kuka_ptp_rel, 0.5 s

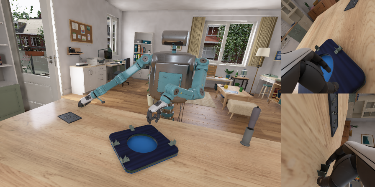R joints 25 48 -16 73 -6 -66 22, 471 -659 19, -31 -65 -69, 90 -43 0, 21, tips 15 21 124, 15 72 125, 6 44 74. L joints 57 -1 -39 68 31 -70 -5, 606 -24 85, 0 0 -100, -74 68 0, 18, tips 15 -23 124, 16 -70 125, 6 -44 74. Torso joints 270. Base. Camera 1349 109 497, -91 -28 -30, -31 95 7

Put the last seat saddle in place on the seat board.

R: PTP_REL {A1 0.08, A2 -0.36, A3 -0.14, A4 -0.68, A5 -0.39, A6 0.51, A7 0.25}
R: GRIP(11.0)
R: SET_thumb({thumb_x -0.1, thumb_y 9.1, thumb_z 0.0})
R: SET_index({index_x 0.0, index_y -6.7, index_z 0.1})
L: GRIP(17.9)
